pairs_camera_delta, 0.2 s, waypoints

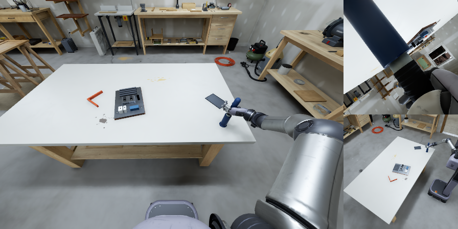R 348 -62 706, -1 -69 72, -98 14 12, 37, tips 13 21 103, 18 82 105, 3 61 105, -10 62 102. Base. Head 0 50. Camera 1404, 0 -65 -76

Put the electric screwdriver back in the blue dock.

position x=+0 y=+0 z=+0 rotation rx=-0.2 ry=+0.1 rz=+0.0 grip=+8 thumb thumb_x=+0 thumb_y=-7 thumb_z=+1 index index_x=+0 index_y=-4 index_z=+0 middle middle_x=+0 middle_y=+4 middle_z=+0 ring ring_x=+0 ring_y=+4 ring_z=+0 | base forward=+0 left=+0 turn_left=+0.0
